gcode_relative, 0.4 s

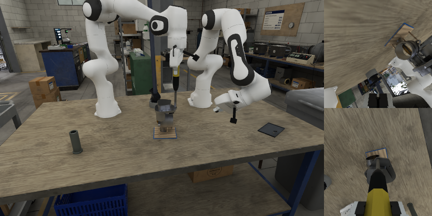R 435 30 1128, 0 0 -100, 90 -43 0, 30. L 475 256 905, -47 -66 -58, 38 -75 54, 3. Camera 1310 -239 1325, -89 20 -40, 22 98 -1

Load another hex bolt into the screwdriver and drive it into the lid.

T1 G91 G1 X0.0 Y0.0 Z-0.3 A0.0 B0.0 C0.0 S0.0
T2 G91 G1 X-11.8 Y-68.8 Z25.2 A5.0 B24.6 C12.1 S1.2
